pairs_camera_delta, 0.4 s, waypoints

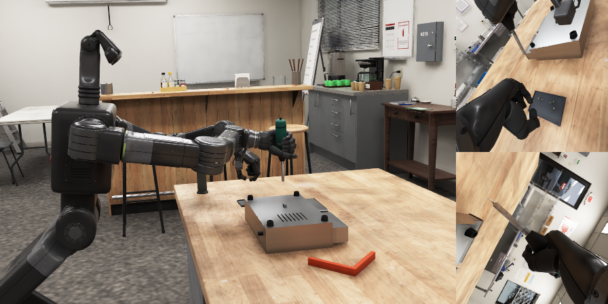R 232 1 1660, 78 29 -55, 61 -18 77, 0, tips 37 64 103, 19 34 74, 5 33 74, -9 28 71, -20 27 70. L 77 113 1885, 4 98 18, -85 -6 53, 4, tips 18 -33 106, 18 -61 108, 6 -43 74, -10 -40 66, -21 -39 60. Base. Camera 1303, -4 -98 -19

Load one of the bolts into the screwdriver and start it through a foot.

R: position x=+26 y=-17 z=-28 rotation rx=-12.6 ry=+0.7 rz=+1.9 thumb thumb_x=-2 thumb_y=+10 thumb_z=-6 index index_x=+1 index_y=+10 index_z=-22 middle middle_x=+0 middle_y=+11 middle_z=-22 ring ring_x=-1 ring_y=+13 ring_z=-25 little little_x=-2 little_y=+13 little_z=-24 | L: position x=+0 y=+0 z=+0 grip=+1 thumb thumb_x=+0 thumb_y=+0 thumb_z=+0 index index_x=+0 index_y=+0 index_z=+0 middle middle_x=+0 middle_y=+0 middle_z=+0 ring ring_x=+0 ring_y=+0 ring_z=-1 little little_x=+0 little_y=+0 little_z=+0 | base forward=+0 left=+0 turn_left=+0.0
